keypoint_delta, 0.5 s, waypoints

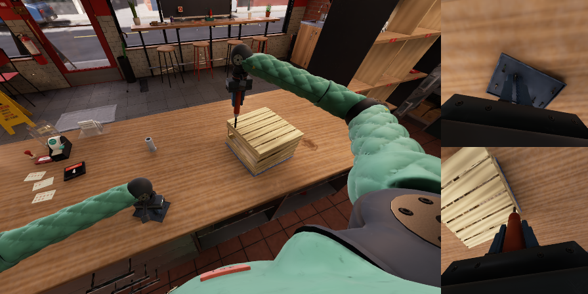R 84 416 696, 0 100 0, -96 0 -28, 31. L -301 747 294, 0 100 0, -100 0 -2, 9. Base. Head -21 46. Camera 1522, 0 72 69, 100 0 0

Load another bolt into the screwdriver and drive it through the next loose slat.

R500503500490500497509499502 L499501500510500500492500500 B500500500
